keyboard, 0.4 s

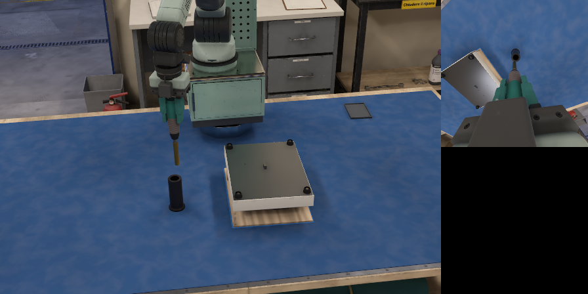R -146 728 1358, 1 100 0, -97 1 24, 30. Camera 1024, -1 52 85, 100 3 0

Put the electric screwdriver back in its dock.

> a8 f51 s5 x10
